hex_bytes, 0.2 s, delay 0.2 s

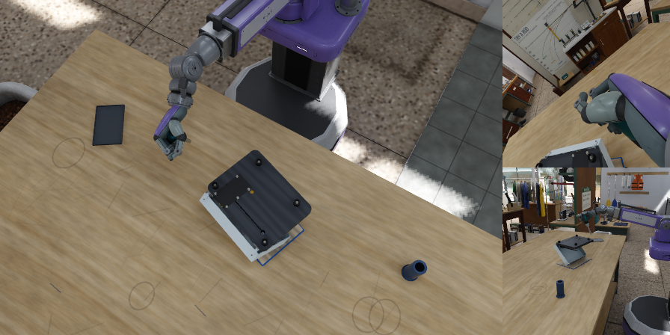R -190 1003 453, 45 33 -83, -89 19 -41, 0, tips 35 64 102, 18 32 74, 6 29 74, -9 26 68, -19 27 69. Base. Camera 1300, -2 92 39, 100 2 0

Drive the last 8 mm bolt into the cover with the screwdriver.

93C6C89698BC8C970DFFF800800800800800800800800800800800800800800800800800800
